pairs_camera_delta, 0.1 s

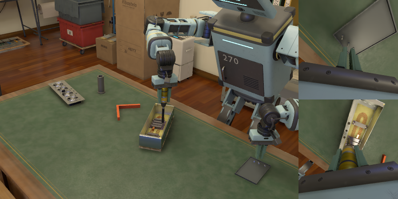R 69 2 1529, -1 89 45, -95 13 -27, 32. L 475 241 1402, -2 88 48, -100 -1 -3, 8. Base. Camera 918, 2 -88 -48

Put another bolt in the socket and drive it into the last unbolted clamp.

R: position x=+0 y=-1 z=+0 grip=-32 | L: position x=+0 y=+0 z=+0 grip=+1 | base forward=+0 left=+0 turn_left=+0.0
